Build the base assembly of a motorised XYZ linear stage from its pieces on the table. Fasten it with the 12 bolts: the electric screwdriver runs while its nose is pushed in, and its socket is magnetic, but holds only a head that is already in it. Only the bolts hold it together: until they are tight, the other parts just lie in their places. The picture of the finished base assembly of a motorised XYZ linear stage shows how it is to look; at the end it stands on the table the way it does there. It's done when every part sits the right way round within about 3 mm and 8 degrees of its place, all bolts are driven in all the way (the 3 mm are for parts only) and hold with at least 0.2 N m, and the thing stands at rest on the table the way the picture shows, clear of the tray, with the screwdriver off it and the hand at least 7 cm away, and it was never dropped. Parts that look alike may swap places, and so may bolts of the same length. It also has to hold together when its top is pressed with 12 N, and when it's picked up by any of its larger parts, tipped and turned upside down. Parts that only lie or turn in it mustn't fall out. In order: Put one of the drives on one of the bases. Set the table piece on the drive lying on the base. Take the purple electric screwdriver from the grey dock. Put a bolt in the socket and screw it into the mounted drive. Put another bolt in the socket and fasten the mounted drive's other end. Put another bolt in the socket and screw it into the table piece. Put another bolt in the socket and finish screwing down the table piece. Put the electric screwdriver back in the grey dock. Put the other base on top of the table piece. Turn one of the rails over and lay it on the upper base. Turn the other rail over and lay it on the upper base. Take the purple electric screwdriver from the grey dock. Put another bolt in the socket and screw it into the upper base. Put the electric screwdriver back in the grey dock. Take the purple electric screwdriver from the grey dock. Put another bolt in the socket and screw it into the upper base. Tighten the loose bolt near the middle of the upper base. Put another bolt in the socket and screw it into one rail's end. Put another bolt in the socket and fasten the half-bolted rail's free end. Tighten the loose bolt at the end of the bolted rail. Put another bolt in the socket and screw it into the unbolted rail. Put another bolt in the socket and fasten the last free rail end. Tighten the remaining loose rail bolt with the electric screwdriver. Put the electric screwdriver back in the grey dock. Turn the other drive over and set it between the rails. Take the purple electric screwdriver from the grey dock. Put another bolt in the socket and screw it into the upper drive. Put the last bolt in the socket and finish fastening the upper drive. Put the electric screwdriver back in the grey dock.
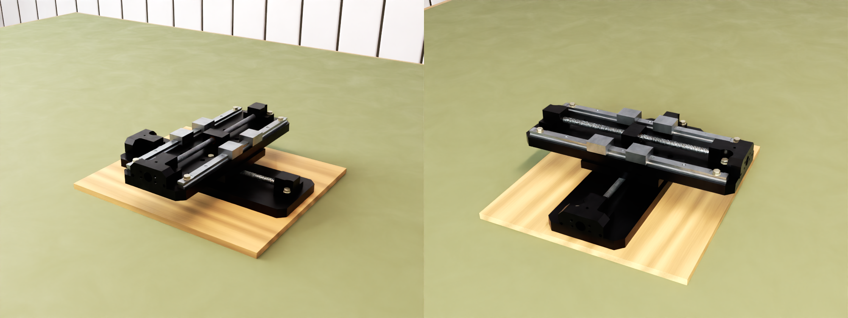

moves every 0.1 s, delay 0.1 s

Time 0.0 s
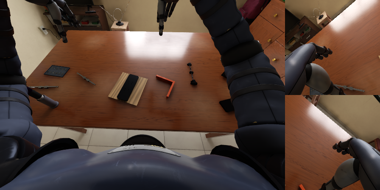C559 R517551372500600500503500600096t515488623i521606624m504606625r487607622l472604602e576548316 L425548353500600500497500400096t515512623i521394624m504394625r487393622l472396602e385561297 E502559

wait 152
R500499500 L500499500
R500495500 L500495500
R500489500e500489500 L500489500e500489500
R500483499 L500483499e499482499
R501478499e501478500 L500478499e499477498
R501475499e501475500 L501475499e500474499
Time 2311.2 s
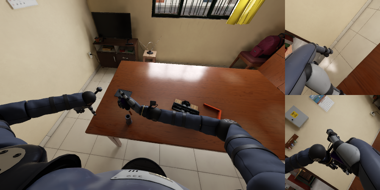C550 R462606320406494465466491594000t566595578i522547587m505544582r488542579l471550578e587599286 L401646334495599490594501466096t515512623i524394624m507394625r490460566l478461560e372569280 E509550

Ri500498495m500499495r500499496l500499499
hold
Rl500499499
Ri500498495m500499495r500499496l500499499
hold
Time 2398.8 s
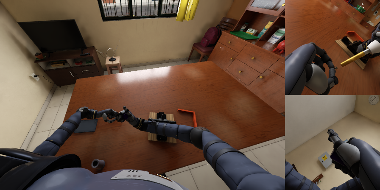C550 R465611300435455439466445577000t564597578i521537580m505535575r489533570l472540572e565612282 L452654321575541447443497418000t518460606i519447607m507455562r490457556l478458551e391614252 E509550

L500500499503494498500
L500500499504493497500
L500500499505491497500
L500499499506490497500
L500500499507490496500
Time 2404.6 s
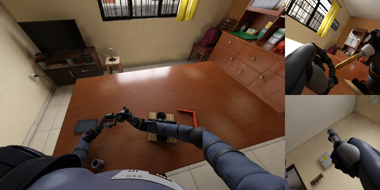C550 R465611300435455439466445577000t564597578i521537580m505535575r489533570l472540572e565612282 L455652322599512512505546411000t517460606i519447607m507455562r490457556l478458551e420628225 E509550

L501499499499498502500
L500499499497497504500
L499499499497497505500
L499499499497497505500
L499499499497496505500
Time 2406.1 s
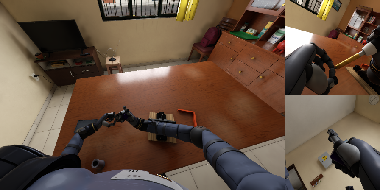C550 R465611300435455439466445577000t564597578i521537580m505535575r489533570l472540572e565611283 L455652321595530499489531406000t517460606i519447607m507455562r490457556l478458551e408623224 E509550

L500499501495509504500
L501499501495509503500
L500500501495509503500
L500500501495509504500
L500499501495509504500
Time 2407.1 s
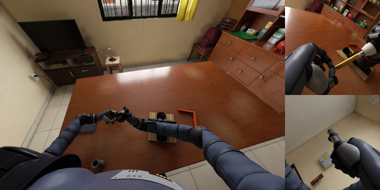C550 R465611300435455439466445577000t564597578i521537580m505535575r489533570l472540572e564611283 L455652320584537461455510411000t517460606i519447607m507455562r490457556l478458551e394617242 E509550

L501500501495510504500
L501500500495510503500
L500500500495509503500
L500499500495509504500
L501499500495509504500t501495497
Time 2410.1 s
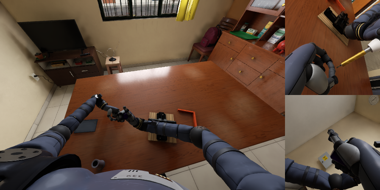C550 R465610300435454439466445577000t563597578i521537580m505535575r489533570l472540572e564611282 L452655320532527409413470460000t518459605i520449606m507455562r490457556l478458551e402611282 E509550

Lt500494497i500504498
hold
hold
L500500499t501494497
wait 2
Li501505498
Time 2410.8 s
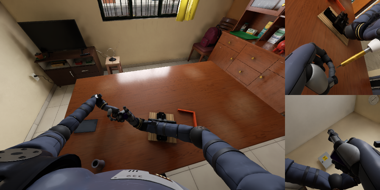C550 R465610300435454439466446577000t563597578i521537580m505535575r489533570l472539572e564611282 L452655320532527409413470460000t518459606i519449607m507455562r490457556l478458551e402611282 E509550

hold
Lt501494497
Li501505497
Lt501493496
hold
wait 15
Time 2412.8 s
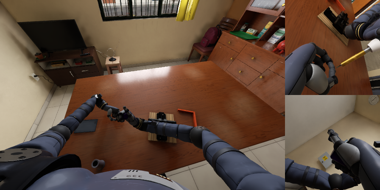C550 R465610300435454439466446577000t563597578i521537580m505535575r489533570l472539572e564611282 L452655320532527409413470460000t518459606i520449607m507455562r490457556l478458551e402611282 E509550

hold
hold
hold
hold
hold
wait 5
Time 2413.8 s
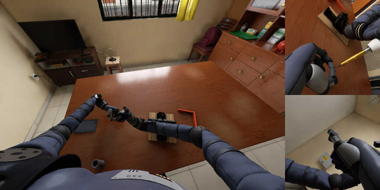C550 R465610300435454439466446577000t563597578i521537580m505535575r489533570l472539572e564611282 L452655320532527409413470460000t518459606i520449607m507455562r490457556l478458551e402611282 E509550

hold
hold
hold
hold
hold
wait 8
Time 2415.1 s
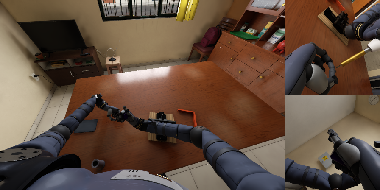C550 R465610300435454439466446577000t563597578i521537580m505535575r489533570l472539572e564611282 L452655320532527409413470460000t518459606i520449607m507455562r490457556l478458551e402611282 E509550

hold
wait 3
R508491498500500499500 L501495504502497500500
R519479496499500497500 L503487510505493499500
R530478502496501493500 L513480510508490499500t501494497i501504498m500500501r500501501l500500501
R537489513492502488500 L526477506509487499500t500497498i500502499m500501505r500500503l501502504
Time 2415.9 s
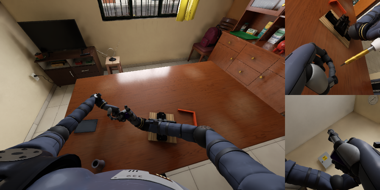C550 R468607299434455440465447577000t563597578i521537580m505535575r489533570l472539572e571609283 L453653322536530412415472455000t518459606i520449607m507455562r490457556l478458551e401611281 E509550

R540499522490503485500 L536480503511484499500t500505499i499494500m500501509r500502508l501502506
R540503525490503484500 L540486503512482500500t500503500m499499508r500502508l501502507
R538504525490502484500 L542493503512482500500t500507501i499491501m499499504r500502506
R537504525489502484500 L542498503513482501500t500505501m500500502r500501503l500501502
R535504523490503485500 L542504503513482502500i499497500l500500501
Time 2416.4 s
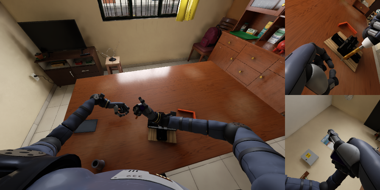C550 R488606311421465450458472586000t563597578i521537580m505535575r489533570l472539572e597597281 L472645326558546433431484429000t518462606i519443608m506455571r490459564l479461558e396614269 E509550

R531506520491503487500 L542508502512482503500m500500501r500500501
R520509514494501491500 L539512501511483503500m500500502
R508512506e502493503 L534515502510486502500
R501509501500500498500 L523515502507491502500m500501501
R499504500 L510514501503495501500
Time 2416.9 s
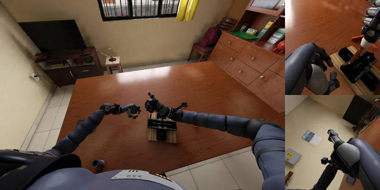C550 R500610320414474457457492590000t563597578i521537580m505535575r489533570l472539572e606586281 L491649329571559461454497411004t518466607i518440608m506456573r490460566l479461559e402621259 E509550

L502510499
hold
hold
L500500500
hold
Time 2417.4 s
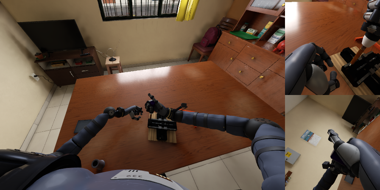C550 R500611320413475457458493590000t563597578i521537580m505535575r489533570l472540572e607586281 L496654329572561468460500408003t518466607i518440608m506457574r490460566l479461559e405623257 E509550

hold
hold
hold
hold
hold
hold
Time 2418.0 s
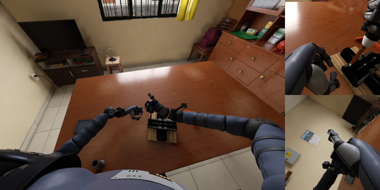C550 R500611320413475457458493590000t563597578i521537580m505535575r489533570l472539572e607586281 L496654329572561468460500408003t518466607i518440608m506457574r490460566l479461559e405623257 E509550

hold
hold
hold
hold
hold
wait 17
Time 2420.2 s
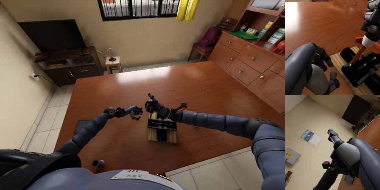C550 R500611320413475457458492590000t563597578i521537580m505535575r489533570l472540572e607586281 L496654329572561468460500408003t518466607i518440608m506457574r490460566l479461559e405623257 E509550

hold
hold
hold
hold
hold
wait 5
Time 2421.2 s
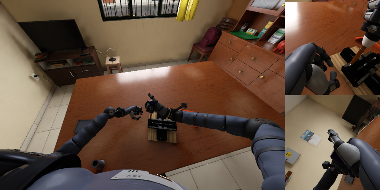C550 R500611320413475457458492590000t563597578i521537580m505535575r489533570l472539572e607586281 L496654329572561468460500408003t518466607i518440608m506457574r490460566l479461559e405623257 E509550

hold
hold
hold
hold
hold
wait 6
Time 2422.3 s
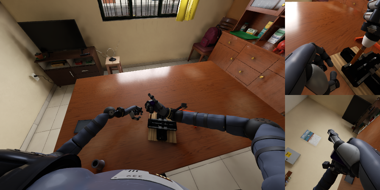C550 R500611320413475457458492590000t563597578i521537580m505535575r489533570l472539572e607586281 L496654329572561468460500408003t518466607i518440608m506457574r490460566l479461559e405623257 E509550

hold
hold
hold
hold
hold
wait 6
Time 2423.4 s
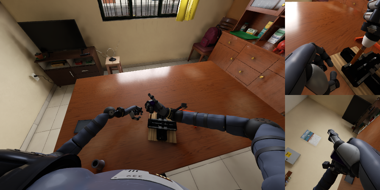C550 R500611320413475457458492590000t563597578i521537579m505535575r489533570l472539572e607586281 L496654329572561468460500408003t518466607i518440608m506457574r490460566l479461559e405623257 E509550

hold
hold
hold
hold
hold
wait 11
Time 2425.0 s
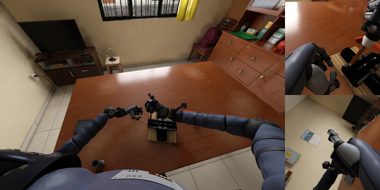C550 R500611320413475457458492590000t563597578i521537579m505535575r489533570l472539572e607586281 L496654329572561468460500408003t518466607i518440608m506457574r490460566l479461559e405623257 E509550

hold
hold
hold
hold
hold
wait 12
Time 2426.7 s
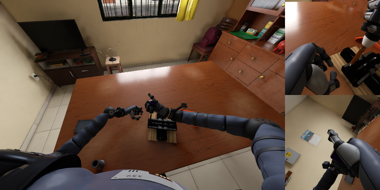C550 R500611320413475457458492590000t564597578i521537579m505535575r489533570l472539572e607586281 L496654329572561468460500408003t518466607i518440608m506457574r490460566l479461559e405623257 E509550

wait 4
R499502498
R497506494
R497506493
hold
hold
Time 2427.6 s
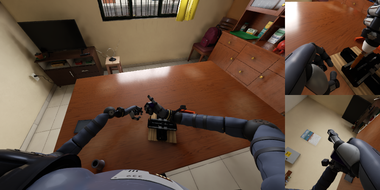C550 R500613318413475457458492590000t564597578i521537579m505535575r489533570l472539572e606588280 L496654329572561468460500408003t518466607i518440608m506457574r490460566l479461559e405623257 E509550

R500500500
hold
hold
hold
hold
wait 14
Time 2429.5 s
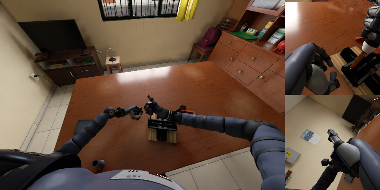C550 R500613318413475457458492590000t564597578i521537579m505535575r489533570l472539572e606588280 L496654329572561468460500408003t518466607i518440608m506457574r490460566l479461559e405623257 E509550

hold
hold
hold
hold
hold
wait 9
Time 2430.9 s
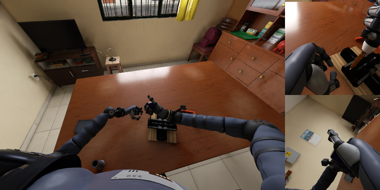C550 R500613318413475457458492590000t564597578i521537579m505535575r489533570l472539572e606588280 L496654329572561468460500408003t518466607i518440608m506457574r490460566l479461559e405623257 E509550

hold
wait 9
Rr500501495
hold
hold
hold
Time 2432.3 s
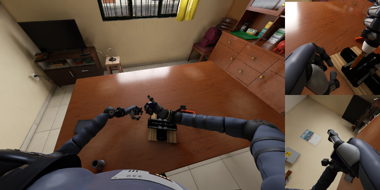C550 R500613318413475457458492590000t564597578i521537579m505535575r489533569l472539572e606588280 L496654329572561468460500408003t518466607i518440608m506457574r490460566l479461559e405623257 E509550

hold
hold
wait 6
R500500500
R501502500
R501503500
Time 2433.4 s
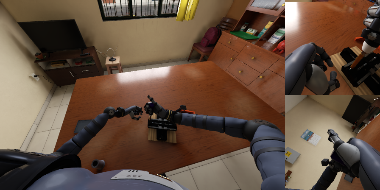C550 R500614318413475457458492590000t564597578i521537579m505535575r489533569l472539572e606588280 L496654329572561468460500408003t518466607i518440608m506457574r490460566l479461559e405623257 E509550

R501502499
R501501499
R502502500
hold
R501501500
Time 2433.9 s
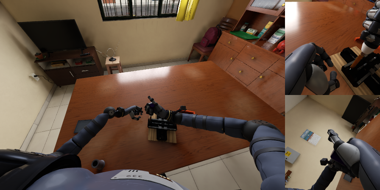C550 R500615318413475457458492590000t564597578i521537579m505535575r489533569l472539572e606588280 L496654329572561468460500408003t518466607i518440608m506457574r490460566l479461559e405623257 E509550

R500501500
R500502500
R499501500
R500500500500500499500
hold
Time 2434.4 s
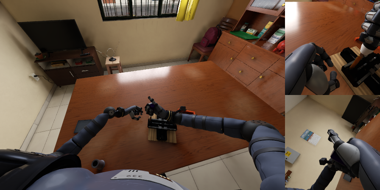C550 R500616318413475457457492590000t564597578i521537579m505535575r489533569l472539572e605589280 L496654329572561468460500408003t518466607i518440608m506457574r490460566l479461559e405623257 E509550

hold
hold
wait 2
R500500500
R500501500
R500502500
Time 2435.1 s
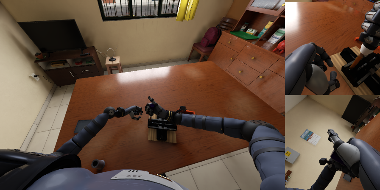C550 R500616318413475457457493590000t564597578i521537579m505535575r489533569l472539572e605589280 L496654329572561468460500408003t518466607i518440608m506457574r490460566l479461559e405623257 E509550

hold
hold
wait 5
R500501500
R499504499
R499506499
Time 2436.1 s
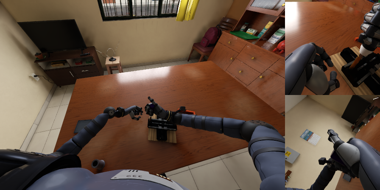C550 R500617318413475457457493590000t564597578i521537579m505535575r489533569l472539572e605589280 L496654329572561468460500408003t518466607i518440608m506457574r490460566l479461559e405623257 E509550

R499506499
R499506500
R499506500
R500506500
R500506499
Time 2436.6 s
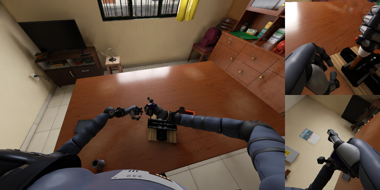C550 R500618318413476457457492590000t564597578i521537579m505535575r489533569l472539572e604590280 L496654329572561468460500408003t518466607i518440608m506457574r490460566l479461559e405623257 E509550

hold
R501505500i500500494
hold
hold
Rl500500497
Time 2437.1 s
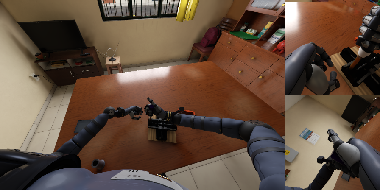C550 R500618318413476457457492590000t564596578i521536579m505535575r489533569l472539572e604590280 L496654329572561468460500408003t518466607i518440608m506457574r490460566l479461559e405623257 E509550

R501505500m500501494
R501506500
hold
Rm500501493
R501506501
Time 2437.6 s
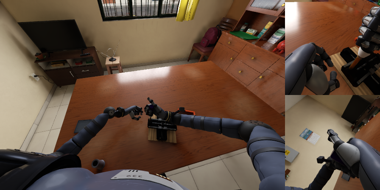C550 R500618318413476457457492590000t564596578i521536579m505535574r489533569l472539571e604590280 L496654329572561468460500408003t518466607i518440608m506457574r490460566l479461559e405623257 E509550

hold
hold
hold
Rr499501495
hold
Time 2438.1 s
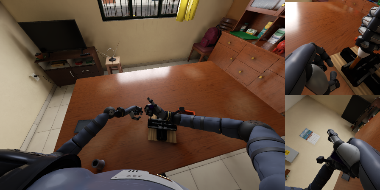C550 R500619318413476457457492590000t564596578i521536579m505534574r489532569l472539571e604590281 L496654329572561468460500408003t518466607i518440608m506457574r490460566l479461559e405623257 E509550

hold
R501506500i501500494r500501495
hold
hold
hold
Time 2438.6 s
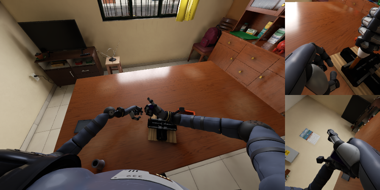C550 R500619318413476457457492590000t564596578i522536578m505534574r489532569l472539571e604590281 L496654329572561468460500408003t518466607i518440608m506457574r490460566l479461559e405623257 E509550

Ri500500494
hold
hold
hold
Rl500500497
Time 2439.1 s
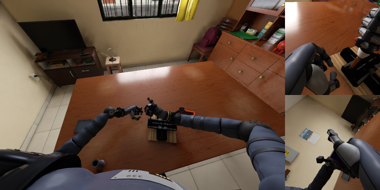C550 R500619318413476457457492590000t564596578i521536578m505534574r489532569l472539571e604590280 L496654329572561468460500408003t518466607i518440608m506457574r490460566l479461559e405623257 E509550

hold
R501506500
hold
hold
hold
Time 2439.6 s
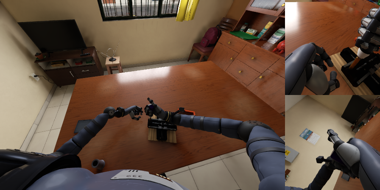C550 R500619318413476457457492590000t564596578i521536578m505534574r489532568l472539571e604591281 L496654329572561468460500408003t518466607i518440608m506457574r490460566l479461559e405623257 E509550

hold
hold
R501505499
hold
R501505500
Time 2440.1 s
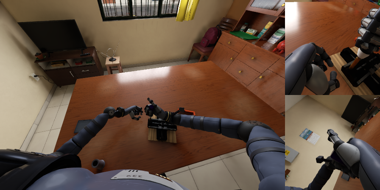C550 R500619318413476457457492590000t564596578i521536578m505534574r489532568l472539571e604591280 L496654329572561468460500408003t518466607i518440608m506457574r490460566l479461559e405623257 E509550

hold
hold
Ri500500494r500501495
Ri500500494m500502494r500501495l500500497
R501505500m500501493
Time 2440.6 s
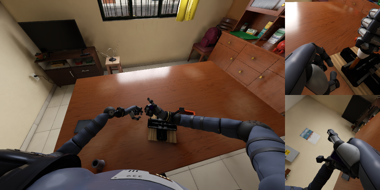C550 R500619318413476456457492590000t564596578i521535578m505534573r489532568l473538571e604591281 L496654329572561468460500408003t518466607i518440608m506457574r490460566l479461559e405623257 E509550

hold
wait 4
R501506500
R501505500
R502502500
R502500500
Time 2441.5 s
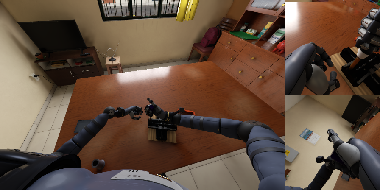C550 R500619318413476457457492590000t564596578i521535577m505533572r489531567l473537571e604591281 L496654329572561468460500408003t518466607i518440608m506457574r490460566l479461559e405623257 E509550

R502500500
R502501500
hold
hold
hold
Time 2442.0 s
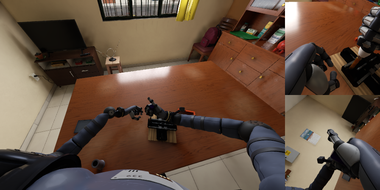C550 R500618318413475457457492590000t564596578i521535577m505533572r489531567l473537571e604590280 L496654329572561468460500408003t518466607i518440608m506457574r490460566l479461559e405623257 E509550

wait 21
R501502500
R500501502498500499500
R498500504497500498500
R497500502
R498500498501500498500
R500499496503500499500
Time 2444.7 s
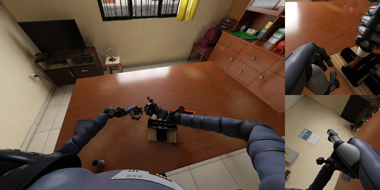C550 R499618319413475457457494590000t564596578i521535577m505533572r489531567l473537570e604590281 L496654329572561468460500408003t518466607i518440608m506457574r490460566l479461559e405623257 E509550

R502498497503501501500
R504497499501501502500
R504496501499500502500
R502496501
R499497501499500498500
